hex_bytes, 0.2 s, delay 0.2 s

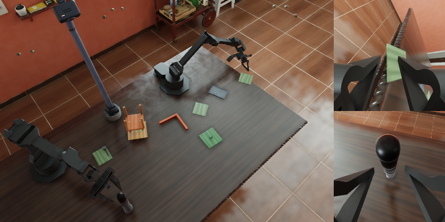R -267 1123 328, 55 77 -31, -50 0 -87, 56. L 540 1293 1256, 31 54 -79, -30 -73 -62, 31. Camera 1317, -3 82 57, 100 3 0

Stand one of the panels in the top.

8008008008008008002847DA81980A7EB8307B186A
